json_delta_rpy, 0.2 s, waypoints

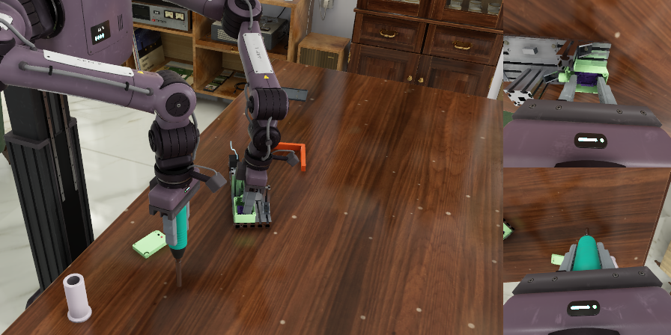R 457 -302 210, 0 0 -100, -2 -100 0, 36. L 481 28 59, -14 -6 -99, 42 -91 0, 38. Base. Camera 842 -1000 873, -27 79 -54, 94 35 4

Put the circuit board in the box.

{"right": {"position": {"x": -0.2, "y": 0.0, "z": 1.3}, "grip": 0.24}, "left": {"position": {"x": -1.2, "y": 1.0, "z": 25.2}, "grip": 0.08}}
